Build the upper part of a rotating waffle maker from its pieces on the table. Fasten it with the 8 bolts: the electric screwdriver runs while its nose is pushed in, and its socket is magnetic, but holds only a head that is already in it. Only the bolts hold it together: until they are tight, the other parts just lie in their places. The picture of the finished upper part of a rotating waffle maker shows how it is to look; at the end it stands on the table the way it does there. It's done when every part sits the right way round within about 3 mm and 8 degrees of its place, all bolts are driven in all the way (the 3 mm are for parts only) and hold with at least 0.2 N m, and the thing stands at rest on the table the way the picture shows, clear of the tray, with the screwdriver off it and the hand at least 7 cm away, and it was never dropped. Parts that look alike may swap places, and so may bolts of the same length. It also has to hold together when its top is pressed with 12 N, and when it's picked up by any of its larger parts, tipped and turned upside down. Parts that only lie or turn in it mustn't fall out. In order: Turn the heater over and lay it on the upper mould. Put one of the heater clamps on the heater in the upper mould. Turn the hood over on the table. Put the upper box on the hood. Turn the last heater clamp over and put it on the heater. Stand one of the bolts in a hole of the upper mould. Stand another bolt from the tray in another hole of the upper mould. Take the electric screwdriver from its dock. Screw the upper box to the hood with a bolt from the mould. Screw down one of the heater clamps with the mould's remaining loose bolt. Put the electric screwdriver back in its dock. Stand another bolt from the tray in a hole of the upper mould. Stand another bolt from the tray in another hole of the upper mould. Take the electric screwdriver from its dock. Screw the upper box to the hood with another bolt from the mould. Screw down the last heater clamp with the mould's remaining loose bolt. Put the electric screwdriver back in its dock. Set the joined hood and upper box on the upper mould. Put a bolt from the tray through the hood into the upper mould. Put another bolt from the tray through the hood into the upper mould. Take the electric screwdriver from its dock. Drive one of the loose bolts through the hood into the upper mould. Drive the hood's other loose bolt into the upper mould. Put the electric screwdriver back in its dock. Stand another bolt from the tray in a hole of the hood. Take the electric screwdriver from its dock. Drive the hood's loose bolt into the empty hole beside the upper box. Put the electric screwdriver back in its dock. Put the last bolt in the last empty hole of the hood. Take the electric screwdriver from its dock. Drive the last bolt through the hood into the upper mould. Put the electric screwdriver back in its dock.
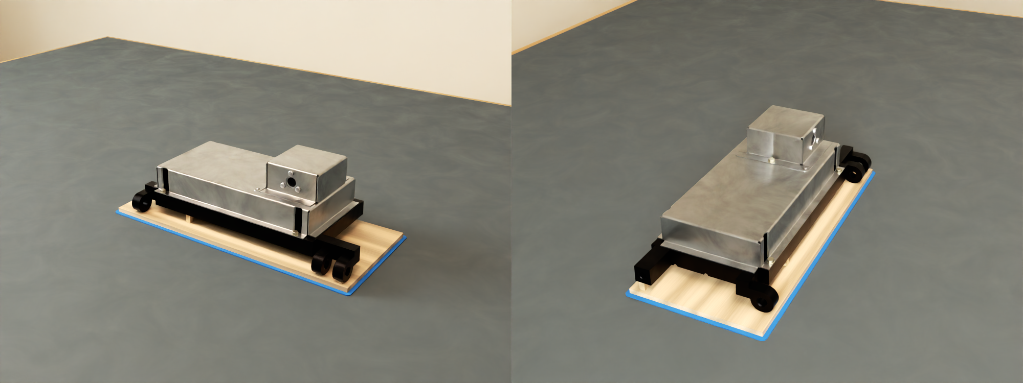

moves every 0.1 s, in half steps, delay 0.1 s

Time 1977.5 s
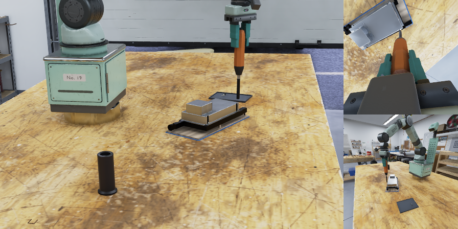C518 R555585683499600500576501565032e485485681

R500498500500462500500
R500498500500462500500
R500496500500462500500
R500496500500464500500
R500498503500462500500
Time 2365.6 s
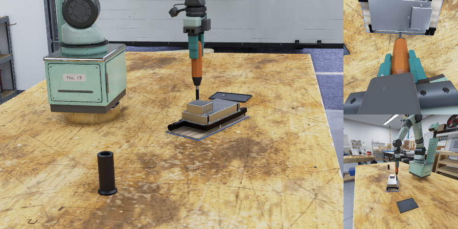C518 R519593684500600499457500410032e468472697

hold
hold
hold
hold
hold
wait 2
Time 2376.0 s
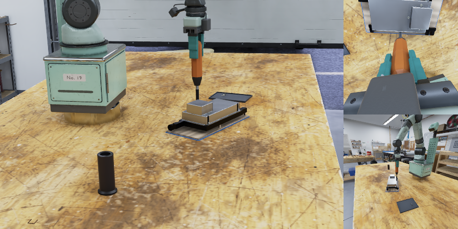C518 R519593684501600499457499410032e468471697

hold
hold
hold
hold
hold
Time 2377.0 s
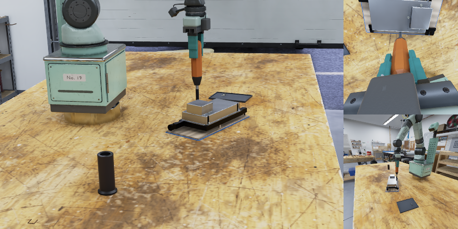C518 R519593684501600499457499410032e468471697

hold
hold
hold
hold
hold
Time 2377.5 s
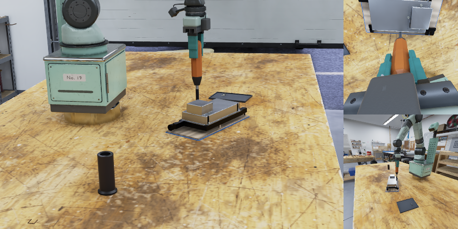C518 R519593684501600499457499410032e468471697

hold
hold
hold
hold
hold
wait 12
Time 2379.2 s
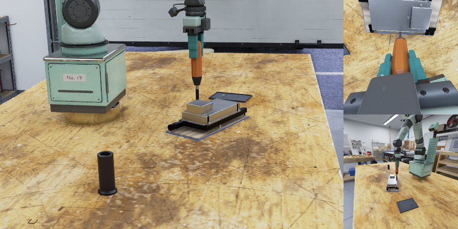C518 R519593684501600499457499410032e468471697

hold
hold
hold
hold
hold
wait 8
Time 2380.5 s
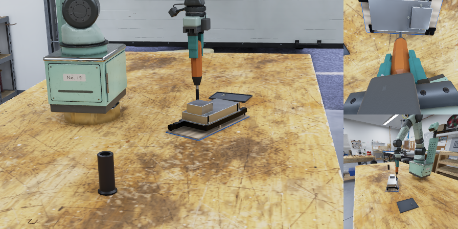C518 R519593684501600499457499410032e468471697

hold
hold
hold
hold
hold
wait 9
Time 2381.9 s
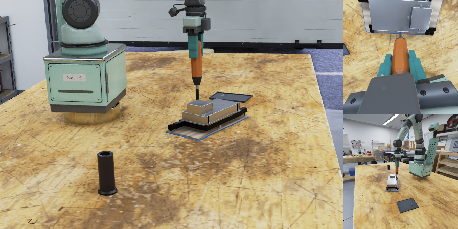C518 R519593684501600499457499410032e468471697

hold
hold
hold
hold
hold
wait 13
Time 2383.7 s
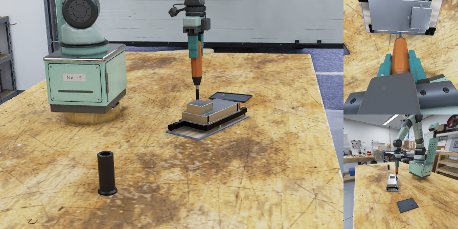C518 R519593684501600499457499410032e468471697

hold
hold
hold
hold
hold
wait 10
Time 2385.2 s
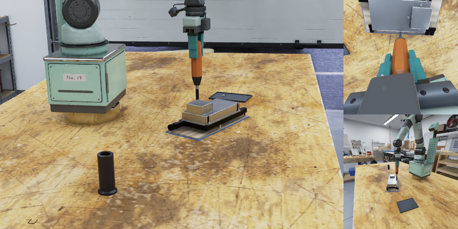C518 R519593684501600499457499410032e468471697

hold
hold
hold
hold
hold
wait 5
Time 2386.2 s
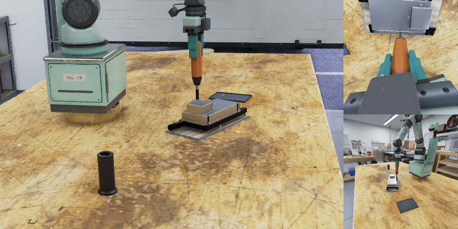C518 R519593684501600499457499410032e468471697

hold
hold
hold
hold
hold
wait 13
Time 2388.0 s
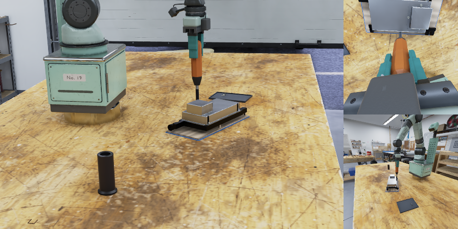C518 R519593684501600499457499410032e468471697

hold
hold
hold
hold
hold
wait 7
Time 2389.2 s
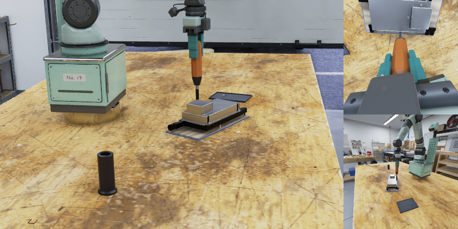C518 R519593684501600499457499410032e468471697

hold
hold
hold
hold
hold
hold
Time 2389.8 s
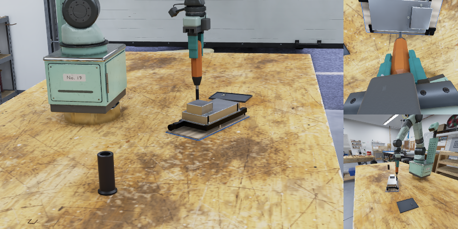C518 R519593684501600499457499410032e468471697

hold
hold
hold
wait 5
R500498500498500499500
hold
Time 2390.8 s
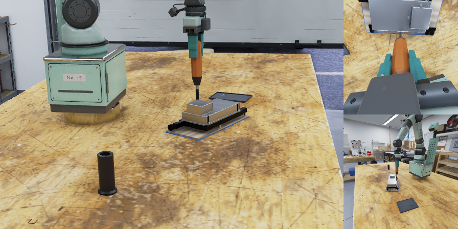C518 R519593684501600499457499410032e468471697

hold
hold
hold
R500498500498500499500
hold
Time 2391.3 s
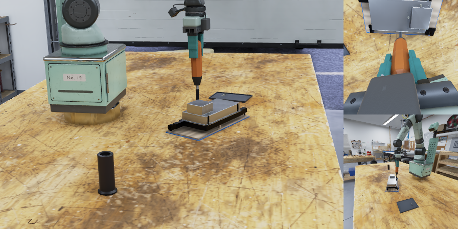C518 R519593684501600498457499410032e468471697

hold
R500496500
hold
hold
hold
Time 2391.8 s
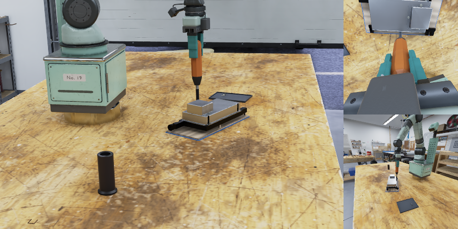C518 R519593684501600498457499410032e468471697

hold
hold
hold
hold
hold
hold
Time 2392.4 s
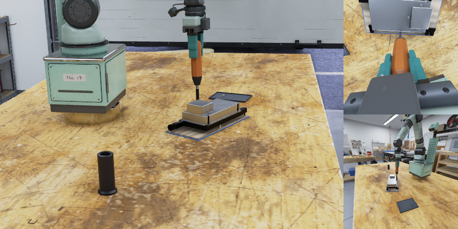C518 R519593684501600498457499410032e468471697

hold
hold
hold
hold
hold
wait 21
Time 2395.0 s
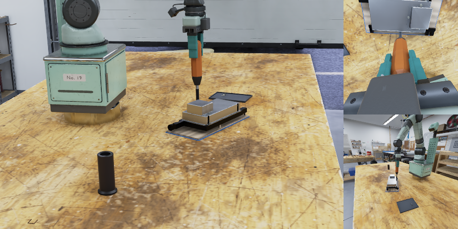C518 R519593684501600498457499410032e468471697

hold
hold
hold
hold
hold
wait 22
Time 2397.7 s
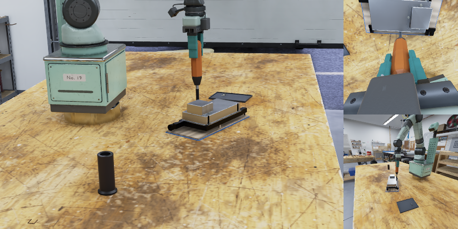C518 R519593684501600498457499410032e468471697

hold
hold
hold
hold
hold
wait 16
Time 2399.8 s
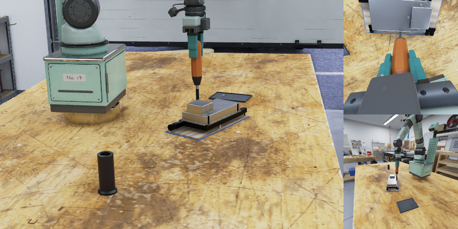C518 R519593684501600498457499410032e468471697

hold
hold
hold
hold
hold
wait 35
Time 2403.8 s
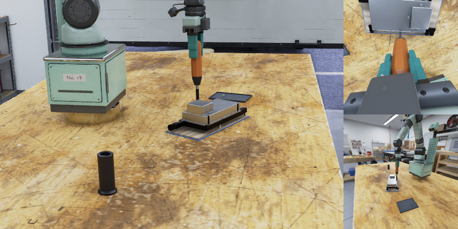C518 R519593684501600498457499410032e468471697

hold
hold
hold
hold
hold
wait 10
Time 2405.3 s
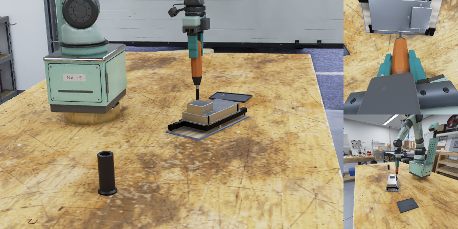C518 R519593684501600498457499410032e468471697

hold
R500498500
R499498502
R496498502
R495498503
hold
R497498503
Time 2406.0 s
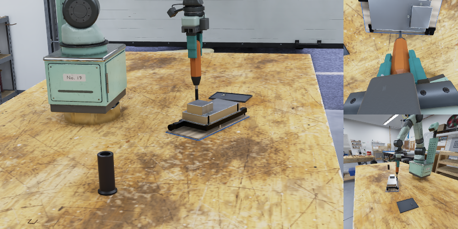C518 R518593685502600498457499410032e467471698

hold
hold
hold
hold
hold
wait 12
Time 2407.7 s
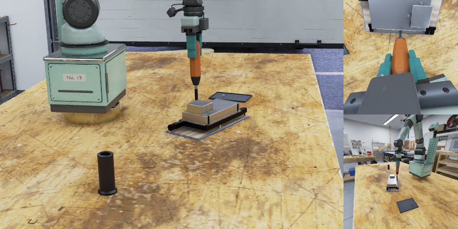C518 R518593685502600498457499410032e467471698

hold
hold
hold
hold
hold
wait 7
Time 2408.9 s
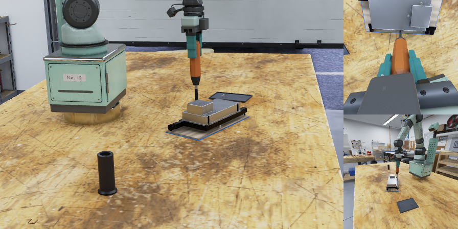C518 R518593685502600498457499410032e467471698

hold
hold
hold
hold
hold
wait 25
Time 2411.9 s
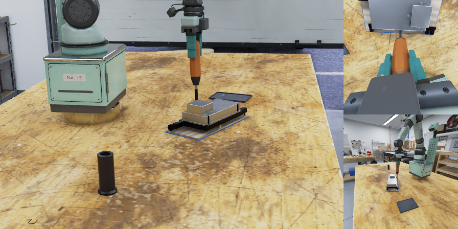C518 R518593685502600498457499410032e467471698

hold
hold
hold
hold
hold
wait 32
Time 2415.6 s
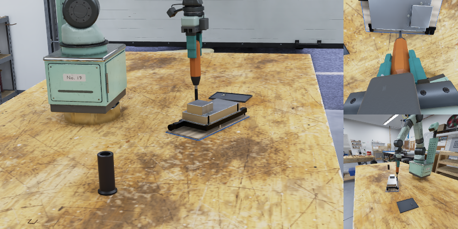C518 R518593685502600498457499410032e467471698

hold
hold
hold
hold
hold
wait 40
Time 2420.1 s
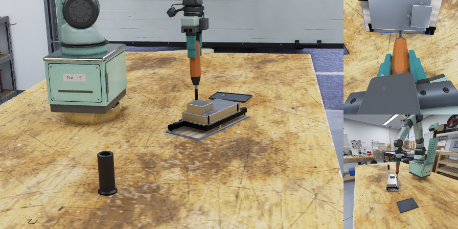C518 R518593685502600498457499410032e467471698

hold
hold
hold
hold
hold
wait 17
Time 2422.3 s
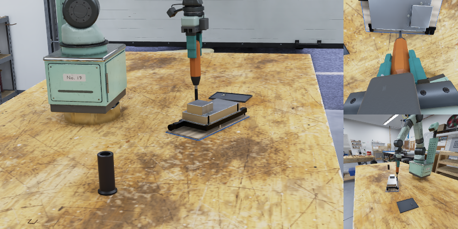C518 R518593685502600498457499410032e467471698

hold
hold
hold
hold
hold
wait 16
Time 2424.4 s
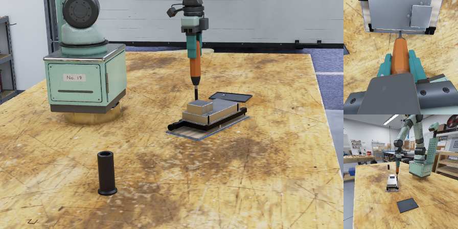C518 R518593685502600498457499410032e467471698

hold
hold
hold
hold
hold
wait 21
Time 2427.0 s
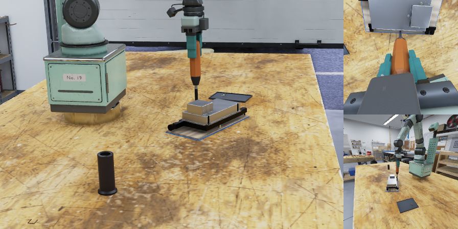C518 R518593685502600498457499410032e467471698

hold
hold
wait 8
R500494500
R500486500
R499476502
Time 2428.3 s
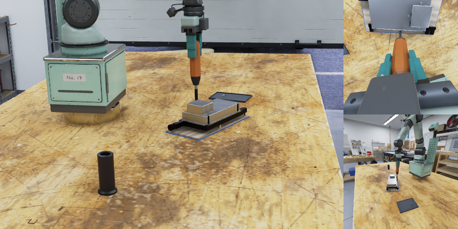C518 R518592685502600498457499410032e466470698

R497464503
R496454505500502500500
R496452505500506500500
R502456504500512500500
R509466502501522498500
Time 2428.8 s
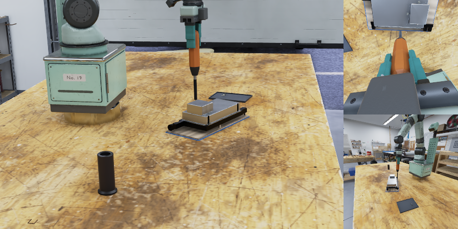C518 R517582686501600498454498411032e458467698

R514478501501532498500
R518486500501538498500
R521492499502538501500
R524492499500540500500
R523494501500540500500
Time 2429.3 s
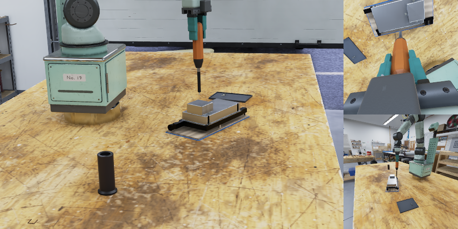C518 R522578686501600498430499429032e460468699

R523494501501540498500
R524494499501538498500
R524496499501538498500
R524496499500540500500
R524496499500540500500
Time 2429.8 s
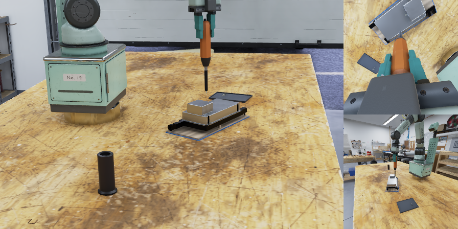C518 R528577686501600499409501459032e464470701

R523496501500540500500
R523498498501540498500
R523500498501540498500
R524498499500540500500
R524498499500540500500
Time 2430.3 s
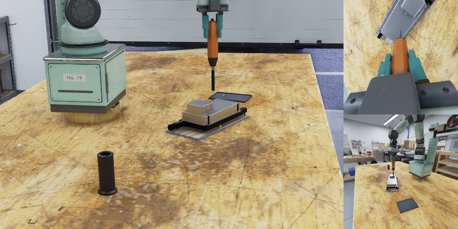C518 R535577685501600499400501498032e469472704

R524500499500538500500
R524500496501540498500
R524500499500540500500
R525500498500540500500
R526502500500538500500
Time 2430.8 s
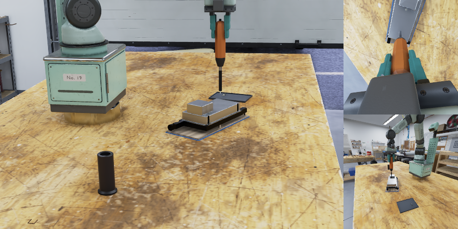C518 R541578685500600499406500534032e475476706

R524502499498540499500
R523504501498540499500
R523504501500540500500
R521504499501538498500
R521506499500538500500
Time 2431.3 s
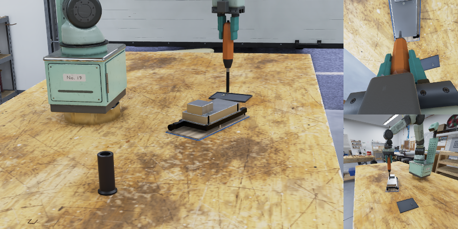C518 R547579685501600499424501565032e480480709

R523508498500540500500
R521510499500540500500
R521510497500540500500
R520512498500538500500
R517512498500536500500
